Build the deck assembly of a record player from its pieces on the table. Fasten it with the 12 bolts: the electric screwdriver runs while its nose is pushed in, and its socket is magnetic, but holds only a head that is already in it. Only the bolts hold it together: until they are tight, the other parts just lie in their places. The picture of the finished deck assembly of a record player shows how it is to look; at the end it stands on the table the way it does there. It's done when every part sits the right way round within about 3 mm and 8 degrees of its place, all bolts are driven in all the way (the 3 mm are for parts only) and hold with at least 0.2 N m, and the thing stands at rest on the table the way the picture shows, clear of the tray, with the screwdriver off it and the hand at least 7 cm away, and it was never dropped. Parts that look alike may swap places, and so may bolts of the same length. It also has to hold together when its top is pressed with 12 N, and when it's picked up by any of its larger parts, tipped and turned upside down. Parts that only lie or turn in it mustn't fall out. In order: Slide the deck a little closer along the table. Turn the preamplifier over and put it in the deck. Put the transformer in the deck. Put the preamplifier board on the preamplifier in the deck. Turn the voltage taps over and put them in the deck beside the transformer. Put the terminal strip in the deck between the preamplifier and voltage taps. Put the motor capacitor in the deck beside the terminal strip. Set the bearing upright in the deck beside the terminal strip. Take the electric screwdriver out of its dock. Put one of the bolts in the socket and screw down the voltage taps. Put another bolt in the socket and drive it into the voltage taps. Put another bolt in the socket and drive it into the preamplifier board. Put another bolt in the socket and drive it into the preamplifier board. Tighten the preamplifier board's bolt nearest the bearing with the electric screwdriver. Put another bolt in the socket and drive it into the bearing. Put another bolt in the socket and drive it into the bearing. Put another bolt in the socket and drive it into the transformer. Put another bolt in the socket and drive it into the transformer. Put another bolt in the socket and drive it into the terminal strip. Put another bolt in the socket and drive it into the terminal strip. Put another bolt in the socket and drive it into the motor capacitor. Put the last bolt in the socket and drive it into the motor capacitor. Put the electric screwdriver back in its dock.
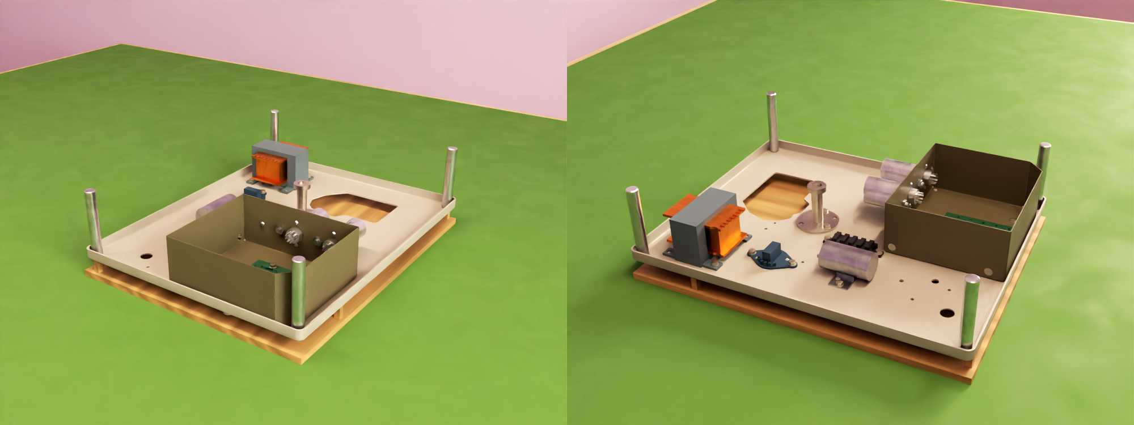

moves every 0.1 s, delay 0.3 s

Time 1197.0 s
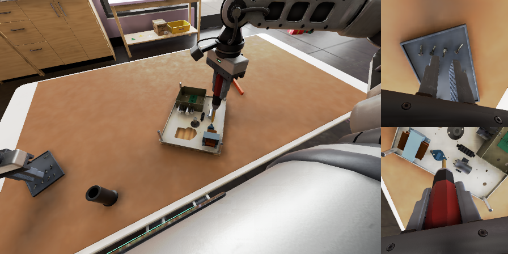C554 R527574337500600499451501587031e596517316 L374615282500600500407500464016e378542212 E475554

hold
hold
hold
hold
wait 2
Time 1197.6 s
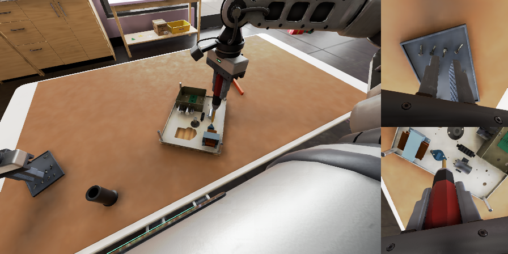C554 R527574337500600499451501587031e596517316 L374615282500600500407500464016e378542212 E475554

hold
hold
hold
hold
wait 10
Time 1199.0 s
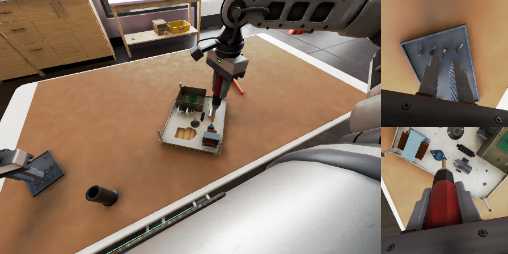C554 R527574337500600499451501587031e596517316 L374615282500600500407500464016e378542212 E475554

hold
hold
hold
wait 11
L500500500500500500494
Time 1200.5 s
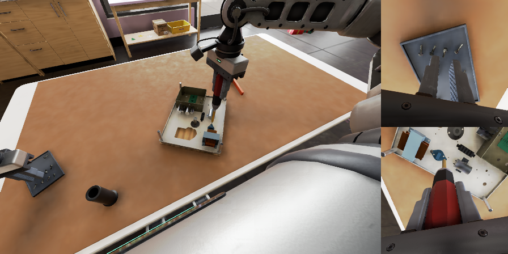C554 R527574337500600499451501587031e596517316 L374615282500600500407500464016e378542212 E475554

R500500500 L501505500500502500500
R500502500499500500500 L501510500500503500495
R500505501 L501511499
R501506501 L500508500500501500500
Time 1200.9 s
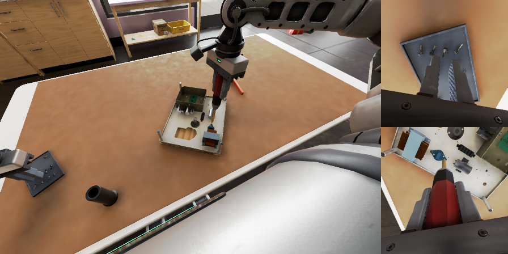C554 R527574337500600499451501587031e596517316 L374617282500600500406500466009e378542212 E475554

R501504501 L500507500
R500502501 L500506501
R500502500 L500504501
R500503500 L500501500500500500491
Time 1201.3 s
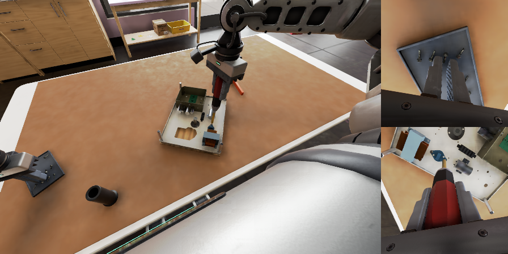C554 R528576338500600498451502587031e596518316 L374620282500600500406500467009e378543213 E475554

R500504499
R500506499
hold
R501504500
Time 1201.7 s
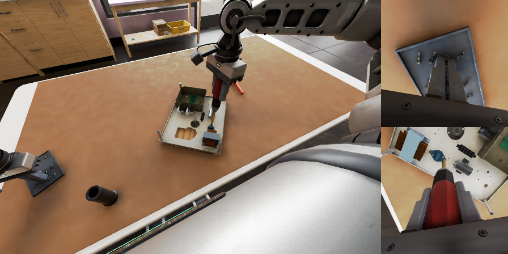C554 R528577338500600499451501587031e596518317 L374621282500600500406500467002e378544214 E475554

hold
hold
hold
hold
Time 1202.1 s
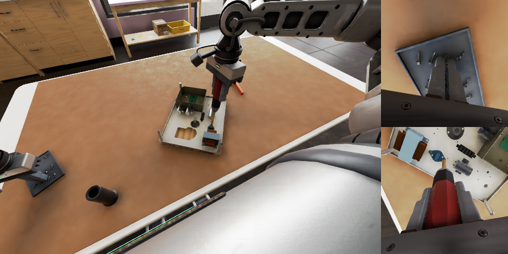C554 R528579338500600499451501587031e596519316 L374621282500600499406500467002e378544214 E475554

hold
hold
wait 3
R500500499 L500498500
R500503499 L501493500
